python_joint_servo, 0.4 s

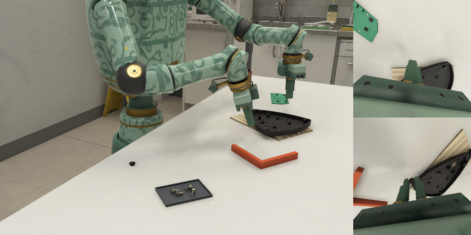R joints 37 24 -49 99 69 -94 59, 470 -81 61, 21 31 -93, -35 91 23, 15. L joints 52 27 -53 81 87 -116 123, 524 199 78, 3 2 -100, 71 -71 1, 0. Torso joints 349. Base. Camera 783 -1113 455, -46 82 -34, 87 49 0
right.servo_j([0.637, 0.426, -0.857, 1.726, 1.208, -1.642, 1.025])
right.gripper.move(0.015)
left.servo_j([0.915, 0.466, -0.922, 1.412, 1.511, -2.020, 2.140])
left.gripper.move(0.000)
torso.move(0.349)
base.move(0.000, 0.000, 0.000)

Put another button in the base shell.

right.servo_j([0.875, 0.133, -1.032, 1.384, 1.263, -1.830, 0.813])
right.gripper.move(0.000)
